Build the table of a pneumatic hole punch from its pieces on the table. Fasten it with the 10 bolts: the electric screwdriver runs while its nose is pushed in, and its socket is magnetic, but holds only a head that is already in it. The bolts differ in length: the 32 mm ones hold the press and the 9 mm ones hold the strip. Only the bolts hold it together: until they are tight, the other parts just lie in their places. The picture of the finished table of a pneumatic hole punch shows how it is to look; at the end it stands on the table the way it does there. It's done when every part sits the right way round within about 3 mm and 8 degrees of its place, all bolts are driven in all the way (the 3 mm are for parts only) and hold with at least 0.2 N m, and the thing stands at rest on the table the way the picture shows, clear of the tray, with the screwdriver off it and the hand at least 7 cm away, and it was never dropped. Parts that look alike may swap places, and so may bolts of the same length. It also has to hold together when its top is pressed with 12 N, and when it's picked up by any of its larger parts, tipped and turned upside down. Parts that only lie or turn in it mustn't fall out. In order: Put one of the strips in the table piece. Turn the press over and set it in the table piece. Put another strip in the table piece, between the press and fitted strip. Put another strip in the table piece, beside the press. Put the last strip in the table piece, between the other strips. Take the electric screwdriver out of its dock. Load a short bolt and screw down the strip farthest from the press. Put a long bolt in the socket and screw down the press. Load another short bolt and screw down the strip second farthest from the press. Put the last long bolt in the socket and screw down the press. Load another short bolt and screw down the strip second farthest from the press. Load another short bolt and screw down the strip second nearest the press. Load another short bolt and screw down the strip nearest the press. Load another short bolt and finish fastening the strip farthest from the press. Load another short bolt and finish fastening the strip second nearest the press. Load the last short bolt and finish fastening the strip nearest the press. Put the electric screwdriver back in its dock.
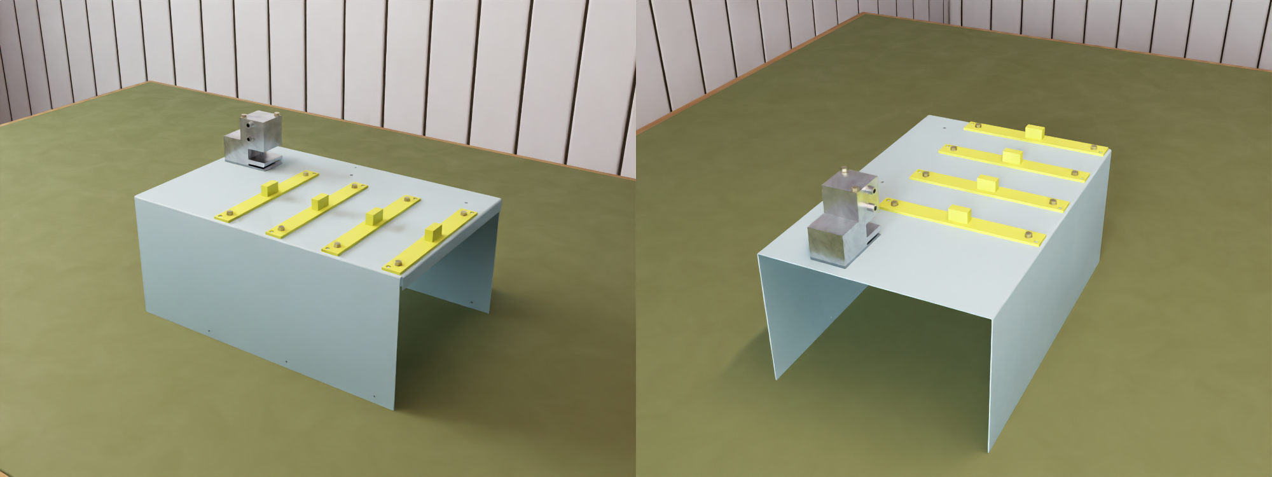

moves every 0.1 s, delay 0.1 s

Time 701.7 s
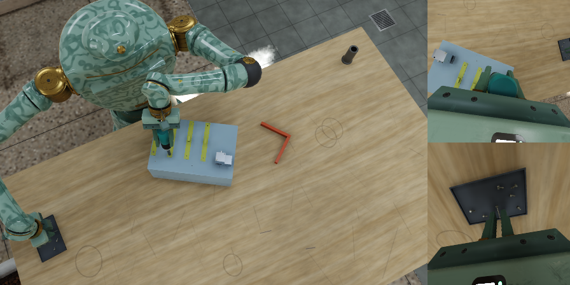C572 R347837276502600500452501588011e308772336 L459770340500587450400498497033e524742390

hold
hold
hold
hold
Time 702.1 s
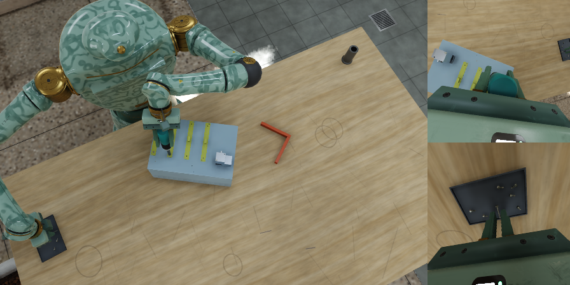C572 R347837276502600500452501588011e308772336 L459770339500587450400498497033e524743390

hold
hold
hold
hold
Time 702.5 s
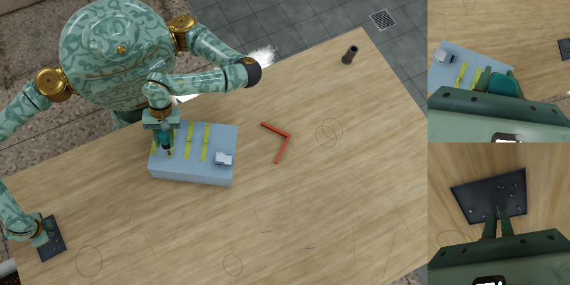C572 R347837276502600500452501588011e308772336 L459770339500587450400498497033e524743390

hold
hold
hold
hold
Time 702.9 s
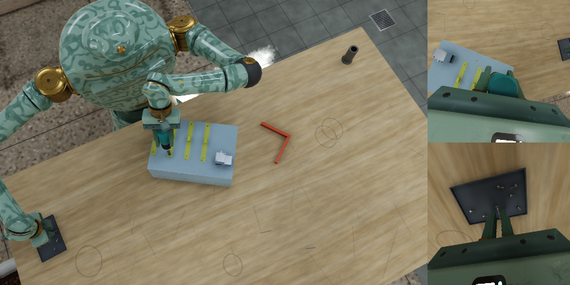C572 R347837276502600500452501588011e308772336 L459770340500587450400498497033e524743390

hold
hold
hold
hold
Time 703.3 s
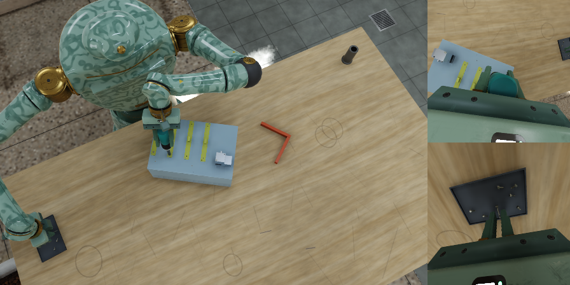C572 R347837276502600500452501588011e308772336 L459770340500587450400498497033e525743390

hold
hold
hold
hold
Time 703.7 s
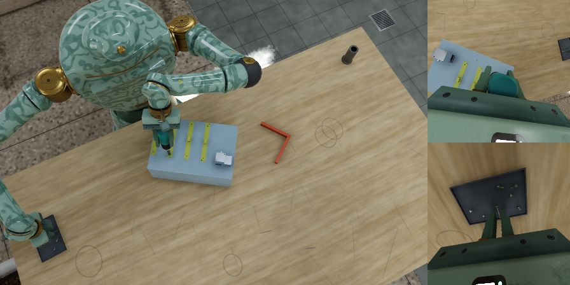C572 R347837276502600500452501588011e308772336 L459770339500587451400498497033e524742390

hold
hold
hold
hold
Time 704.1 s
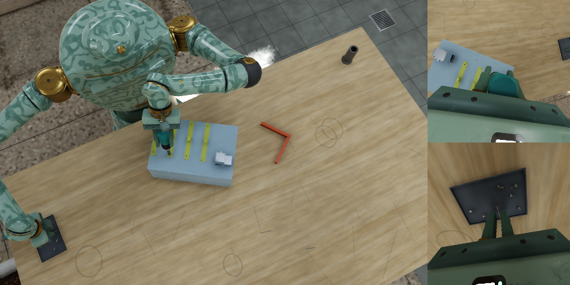C572 R347837276502600500452501588011e308772336 L459771339500587451400498497033e524743390

hold
hold
hold
hold
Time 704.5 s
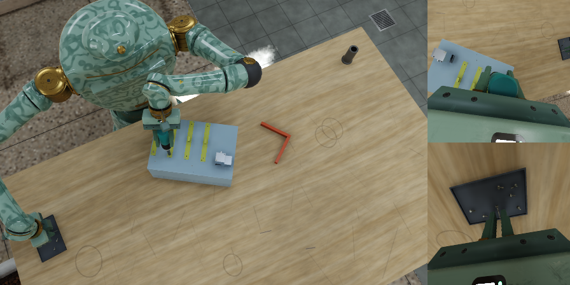C572 R347837276502600500452501588011e308772336 L459771339500587451400498497033e524743390

hold
hold
hold
hold
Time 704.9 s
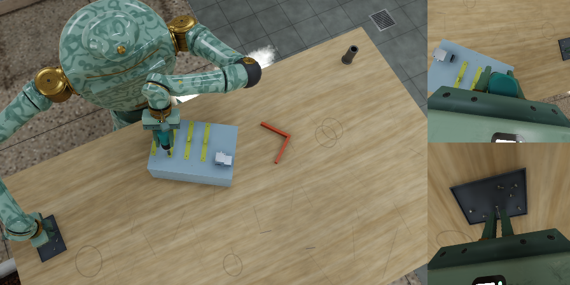C572 R347837276502600500452501588011e308772336 L459771339500587451400498497033e524742390

hold
hold
L499500501
Le497501496
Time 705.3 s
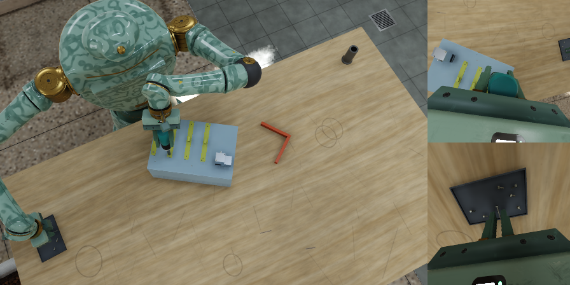C572 R347837276502600500452501588011e308772336 L459770339500587451400498497033e524742390

Re501499499
hold
hold
hold
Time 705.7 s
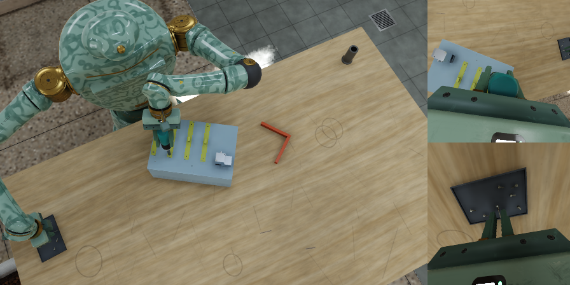C572 R347836276502600500452501587011e308771336 L459770339500587451400498497033e524743390

hold
hold
hold
hold
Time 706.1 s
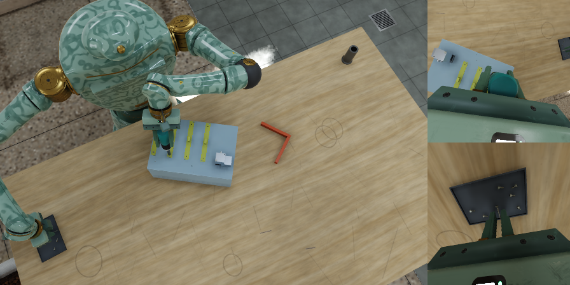C572 R347837276502600500452501588011e308771336 L459770339500587451400498497033e524743390

hold
hold
hold
hold
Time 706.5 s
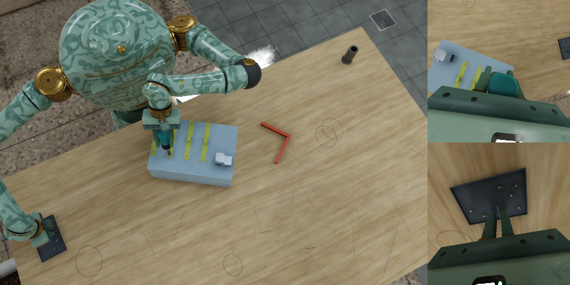C572 R347837276502600500452501588011e308771336 L459771339500587451400498497033e524743390

hold
hold
hold
hold
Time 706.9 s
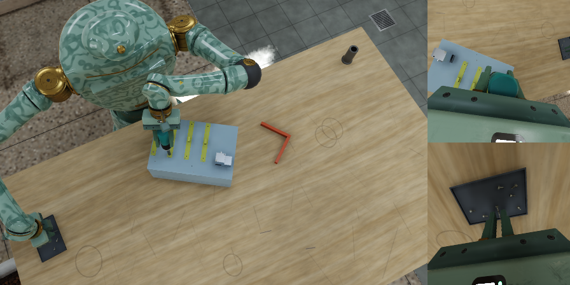C572 R347837276502600500452501588011e308771336 L459771339500587451400498497033e524743389

hold
hold
R500498500
R500494500
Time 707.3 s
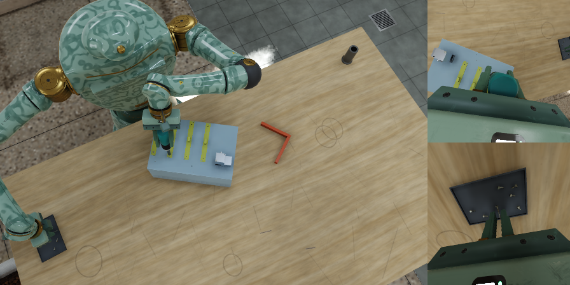C572 R347837276502600500452501588011e308771336 L459771339499587451400498497033e524744390

R502490503501502499500
R506487507502504497500
R513486511503508493500
R520488516505513490500
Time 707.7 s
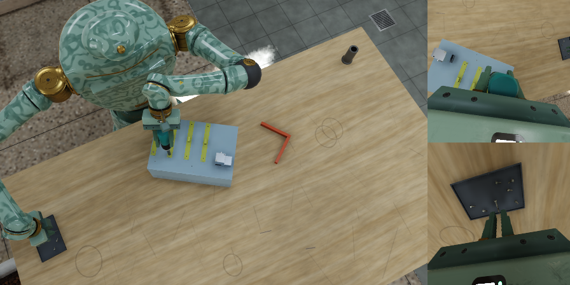C572 R349832278505600501456501590011e307770337 L459771339499587451400498497033e524744390

R527490520508517487500
R533491523509519484500
R534492524511519484500
R533493523512519484505
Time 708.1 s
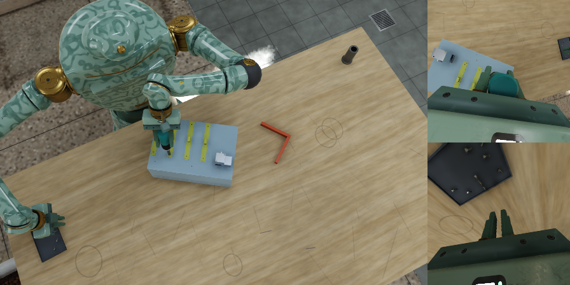C572 R363828288529595510483495598011e304770340 L459771339500587451400498497033e524744390

R533493522514519484500
R534492522515519485511
R532492522516518485500
R531492523517517485507
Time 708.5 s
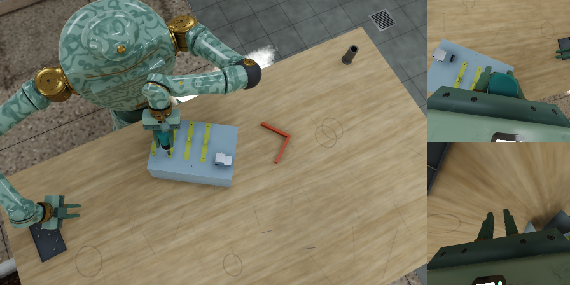C572 R378824297552583517508475597022e302770342 L459771339500587451400498497033e524743389

R531492524518517486500
R532492524519516486507
R532493524520514486500
R533493524521513487504
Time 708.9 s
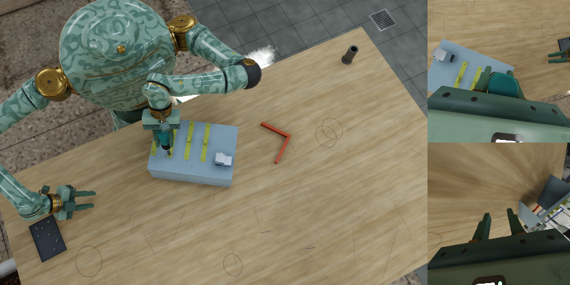C572 R390821306570568522521451584036e301771344 L459771339500587451400498497033e524743390

R532493524522512488500
R530492524523511487500
R525493520520509489500
R519494515515506492500e501515500
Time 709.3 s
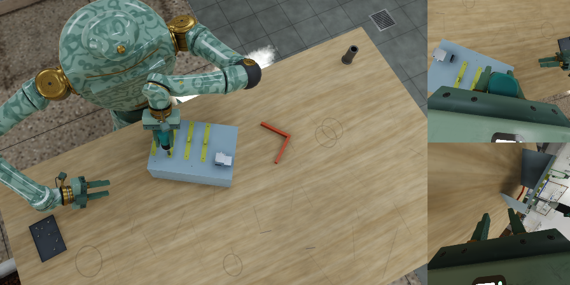C572 R404818316586543528522421557040e302774343 L459771339499587451400498497033e524744390

R516495513512504494500e501522503
R514496512512504494505e501522504 L500502501
R517493515515504492500e503526505 L499500502
R524491520521505490500e506535506 L500501501
